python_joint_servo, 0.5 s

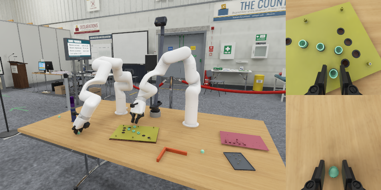R joints 24 33 -16 110 -32 52 128, 571 -352 31, -6 -57 -82, -100 9 1, 32. L joints 91 8 -30 143 -71 26 120, 324 -29 72, 57 -5 -82, -8 -100 0, 24. Camera 1371 569 547, -87 -44 -23, -45 89 -1
right.servo_j([0.422, 0.585, -0.281, 1.926, -0.558, 0.907, 2.238])
right.gripper.move(0.032)
left.servo_j([1.582, 0.139, -0.527, 2.493, -1.231, 0.460, 2.100])
left.gripper.move(0.024)

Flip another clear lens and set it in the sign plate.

right.gripper.move(0.010)
left.servo_j([1.582, 0.139, -0.527, 2.493, -1.232, 0.461, 2.102])
